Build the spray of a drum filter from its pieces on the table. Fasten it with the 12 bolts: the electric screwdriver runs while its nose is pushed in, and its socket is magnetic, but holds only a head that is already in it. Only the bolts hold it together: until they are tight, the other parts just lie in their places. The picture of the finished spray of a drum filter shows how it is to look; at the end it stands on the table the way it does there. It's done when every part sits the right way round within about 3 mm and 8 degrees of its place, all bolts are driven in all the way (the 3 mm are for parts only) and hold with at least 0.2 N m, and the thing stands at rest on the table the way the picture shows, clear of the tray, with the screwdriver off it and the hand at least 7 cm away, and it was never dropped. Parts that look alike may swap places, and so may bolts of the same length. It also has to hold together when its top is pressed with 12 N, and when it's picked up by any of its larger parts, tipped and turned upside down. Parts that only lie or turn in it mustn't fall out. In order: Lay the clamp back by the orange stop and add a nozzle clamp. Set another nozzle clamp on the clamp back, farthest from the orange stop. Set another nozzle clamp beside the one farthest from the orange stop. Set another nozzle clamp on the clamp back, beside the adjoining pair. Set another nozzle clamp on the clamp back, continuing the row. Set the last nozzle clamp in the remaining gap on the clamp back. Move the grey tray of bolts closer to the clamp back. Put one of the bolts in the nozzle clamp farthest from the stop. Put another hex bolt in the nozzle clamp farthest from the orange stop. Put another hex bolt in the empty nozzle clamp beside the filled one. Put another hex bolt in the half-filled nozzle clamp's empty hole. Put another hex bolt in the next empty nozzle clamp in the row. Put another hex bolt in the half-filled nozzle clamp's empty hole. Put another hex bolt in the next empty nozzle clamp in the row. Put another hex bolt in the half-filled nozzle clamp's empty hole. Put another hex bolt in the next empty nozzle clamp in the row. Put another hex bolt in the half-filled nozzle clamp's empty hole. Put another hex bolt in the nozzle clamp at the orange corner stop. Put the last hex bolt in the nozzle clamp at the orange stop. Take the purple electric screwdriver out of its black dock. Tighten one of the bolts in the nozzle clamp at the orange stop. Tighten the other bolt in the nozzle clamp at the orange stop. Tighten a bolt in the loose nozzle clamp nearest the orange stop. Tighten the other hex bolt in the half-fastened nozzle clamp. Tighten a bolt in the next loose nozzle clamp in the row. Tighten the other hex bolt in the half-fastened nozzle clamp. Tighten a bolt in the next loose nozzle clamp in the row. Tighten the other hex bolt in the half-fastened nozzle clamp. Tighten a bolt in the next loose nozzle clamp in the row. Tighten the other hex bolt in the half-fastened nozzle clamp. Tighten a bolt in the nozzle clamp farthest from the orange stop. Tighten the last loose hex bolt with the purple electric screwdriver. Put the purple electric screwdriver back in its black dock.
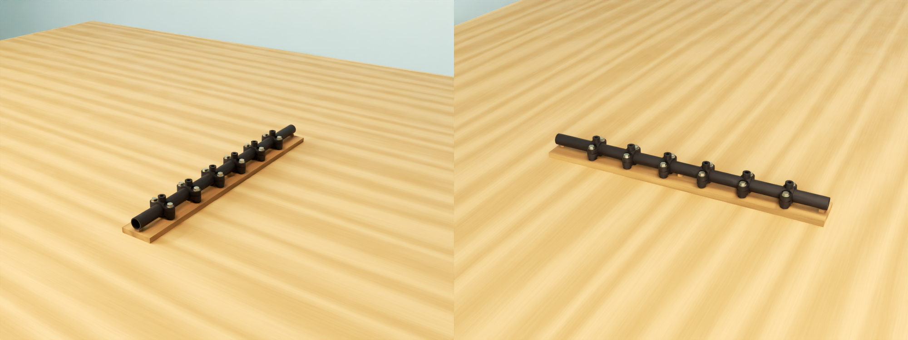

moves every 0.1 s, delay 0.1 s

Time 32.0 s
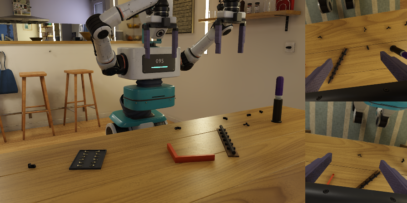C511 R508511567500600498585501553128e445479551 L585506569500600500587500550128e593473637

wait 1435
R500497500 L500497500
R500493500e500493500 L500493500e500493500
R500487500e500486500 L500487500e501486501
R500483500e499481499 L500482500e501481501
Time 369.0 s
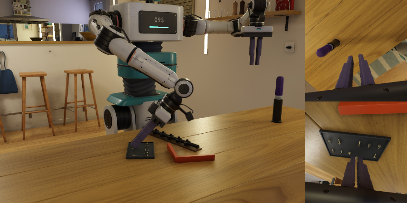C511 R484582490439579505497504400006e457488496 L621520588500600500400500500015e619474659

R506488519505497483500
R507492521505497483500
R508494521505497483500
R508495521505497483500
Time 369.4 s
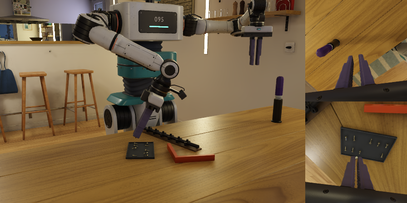C511 R486576498462592508504510401006e440482494 L621520588500600500400500500015e619474659

R509496521504496482500
R509497521504496482500
R509497522504496482500
R508497522503496482500
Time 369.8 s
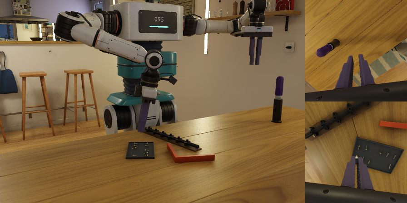C511 R490574507487598512513514402006e425482496 L621520588500600500400500500015e619474659

R508497522503496482500
R509498522503496482500
R509498522502496482500
R509499522502496482500
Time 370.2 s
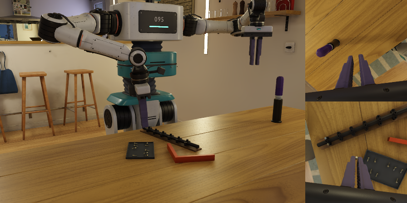C511 R494573517514598515523512403006e411483501 L621520588500600500400500500015e619474659

R509500522502496482500
R509503522501496482500
R509506521500497482500
R509510518501497482500
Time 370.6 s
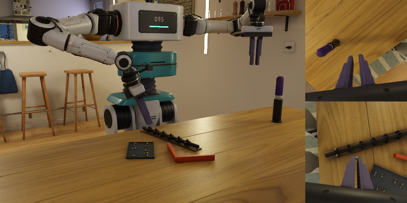C511 R498573527539590518532506405006e400486507 L621520588500600500400500500015e619474659

R506514513501497484500
R503516507500498489500
R501514503499499494500
R500509500500500497500
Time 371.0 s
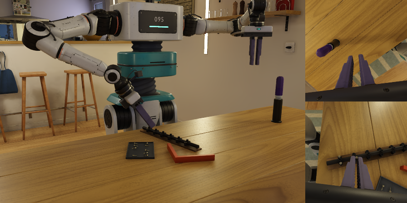C511 R500580532556580520536498407006e396489511 L621520588500600500400500500015e619474659

R500505500
hold
hold
hold
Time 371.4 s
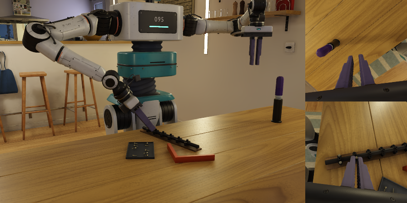C511 R500581532557579520536498407006e397490511 L621520588500600500400500500015e619474659

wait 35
R499501500
R499503500
R500503500
R500502500
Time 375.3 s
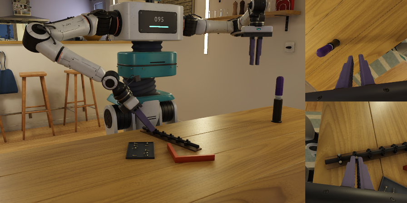C511 R500582532557579520535498407006e397490511 L621520588500600500400500500015e619474659

R500502500
R500502500
R500502500
hold
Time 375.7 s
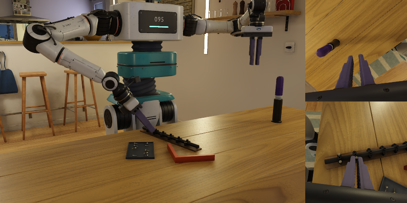C511 R500583532557579520535498407006e397490511 L621520588500600500400500500015e619474659

hold
hold
hold
hold
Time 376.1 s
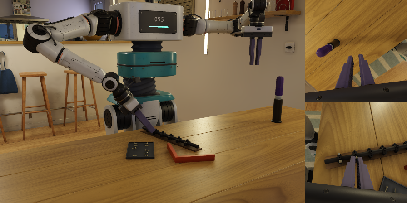C511 R500583532557579520535498407006e397491511 L621520588500600500400500500015e619474659

hold
hold
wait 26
R500502500
R501503500500500500514
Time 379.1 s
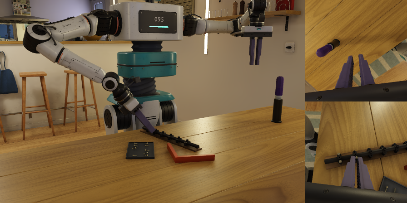C511 R500583532557579520535498407006e397491511 L621520588500600500400500500015e619474659

R500502500500500500504
hold
R500500500
hold
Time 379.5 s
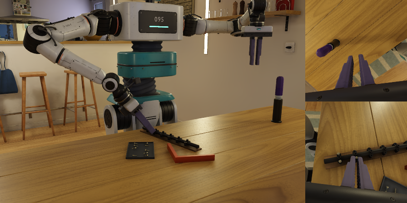C511 R500583532557579520535498407008e397491511 L621520588500600500400500500015e619474659

hold
R499499500
R498494499e498494499
R497487496500501501503
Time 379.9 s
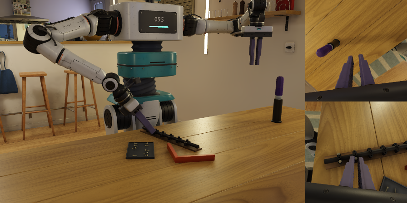C511 R500583532557579520535498407010e397490510 L621520588500600500400500500015e619474659

R494480487500504501500
R492477475500507501500
R493482462500509501500
R495491452500510502500
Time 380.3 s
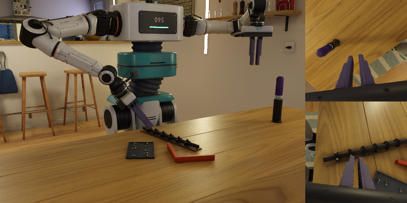C511 R497574524558580516528499404013e391484514 L621520588500600500400500500015e619475659

R497501451500510502500
R499509457500510501500
R499516469500508500500
R499520480500506500500
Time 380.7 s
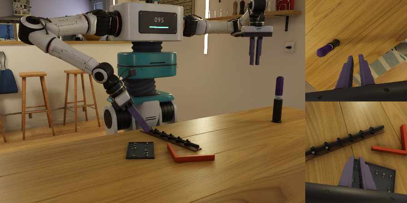C511 R496577503558581507513500401013e393484512 L621520588500600500400500500015e619475659

R499518490
R500513497499502500500e506502496
R500507499
R500503499
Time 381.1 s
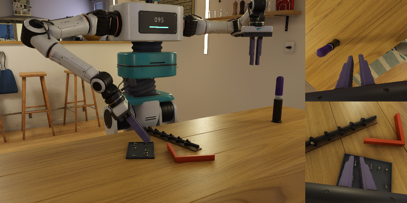C511 R496583500558581505509499400013e396486510 L621520588500600500400500500015e619474659

hold
hold
hold
hold
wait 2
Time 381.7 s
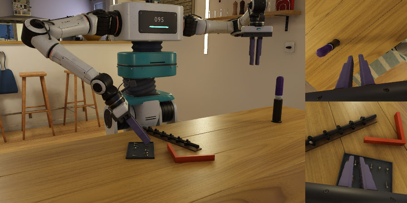C511 R496583500558581504509499400013e396486510 L621520588500600500400500500015e619474659

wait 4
R500501500
R500502500
R500504501
R500506501501499501500
R500506500
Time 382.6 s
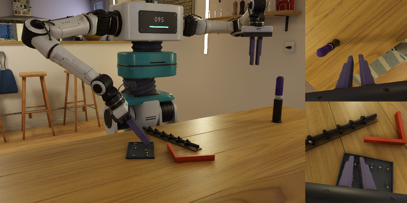C511 R496585500557582506510500400013e397487510 L621520588500600500400500500015e619474659

R500504500500500500500
R499503500
hold
hold
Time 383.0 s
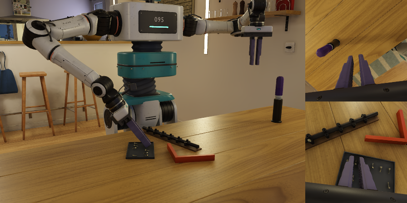C511 R496586500558582505509500400013e397487510 L621520588500600500400500500015e619474659

R499501500500500500487
hold
hold
hold
hold
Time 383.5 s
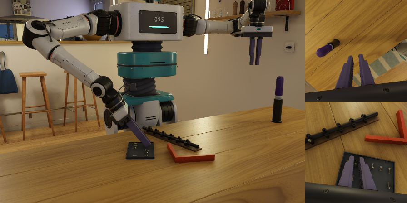C511 R496586500558581505509499400006e397487510 L621520588500600500400500500015e619474659

hold
hold
hold
hold
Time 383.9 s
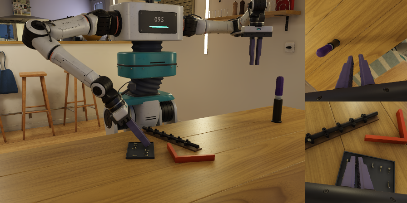C511 R496586500558581505509500400006e397487510 L621520588500600500400500500015e619474659

hold
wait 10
R501498500500500501500
R501493501500500502500
R502486504499499505500
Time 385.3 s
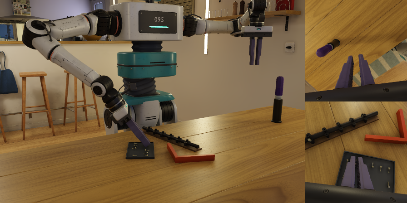C511 R496584501555583505510500400006e397487510 L621520588500600500400500500015e619474659

R503482506497498510500
R504484509495498515500
R505488512495498517500
R506491515495497517500
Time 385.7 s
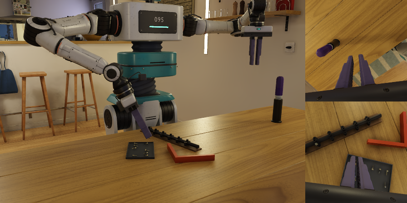C511 R498578504539592501513496401006e402485506 L621520588500600500400500500015e619474659

R506492517495497518500e539498479
R505493518495497518500
R505495518495497518500
R505496519496497518500
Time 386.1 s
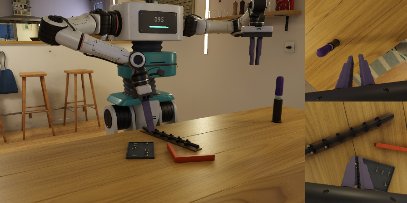C511 R500575512513599495519492402006e421485497 L621520588500600500400500500015e619474659

R505496519496497519500
R506497519496497519500
R506497519496497518500
R505497519496497518500
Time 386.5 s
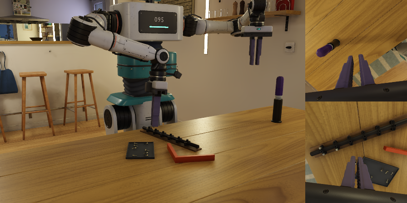C511 R503574522482598488526493404006e447485494 L621520588500600500400500500015e619474659

R505498519497497518500e558502510
R505500519498497518500
R505500519497497518500
R505502519497497518500
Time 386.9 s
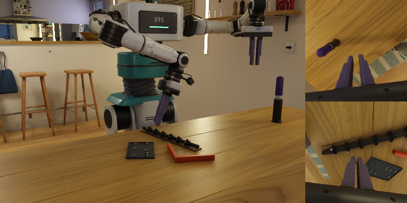C511 R505574530456588482532497405006e472488500 L621520588500600500400500500015e619474659

R505505519498498518500e549506528
R504509516498498517500
R504513511498497516500
R502515507499498512500
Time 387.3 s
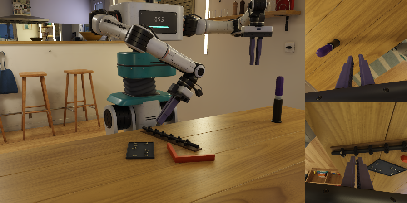C511 R506578536436574479535503406006e491494513 L621520588500600500400500500015e619474659

R500514503499499506500
R500510501
R500505500500500500500
hold
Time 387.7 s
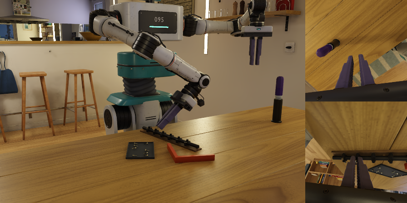C511 R506582537432570478535504406006e494498518 L621520588500600500400500500015e619474659

hold
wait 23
R500501500
hold
R500502500
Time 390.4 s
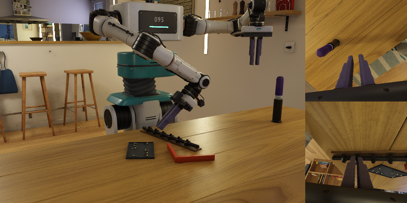C511 R506583537432570478535504406006e494498518 L621520588500600500400500500015e619474659

R500502499
R500502499
R500502500
R500502501
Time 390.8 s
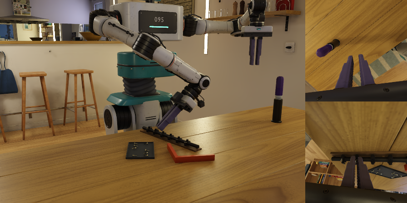C511 R507584536432570478535504406006e494498518 L621520588500600500400500500015e619474659

R500502501
R500502500
hold
R500501500
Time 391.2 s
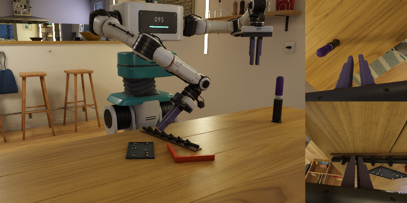C511 R507584537432570478535504407006e494499518 L621520588500600500400500500015e619474659

hold
hold
hold
hold
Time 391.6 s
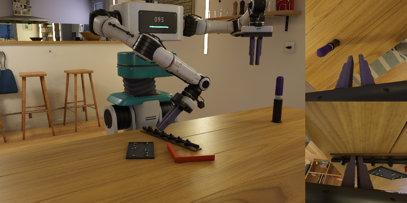C511 R507585537432570478535504407006e494499519 L621520588500600500400500500015e619474659

hold
hold
hold
hold
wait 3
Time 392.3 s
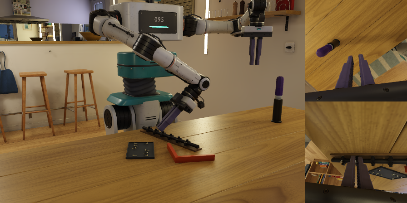C511 R507584537432570478535504407006e494499519 L621520588500600500400500500015e619474659

hold
hold
hold
hold
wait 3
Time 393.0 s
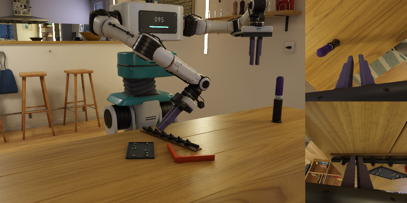C511 R507584537432570478535504407006e494499519 L621520588500600500400500500015e619474659

hold
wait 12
R500501499
R500501499500500500515
R500501499500500500504
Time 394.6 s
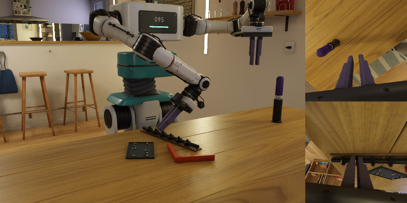C511 R507585536432570478535504407006e494499519 L621520588500600500400500500015e619474659

hold
hold
hold
hold
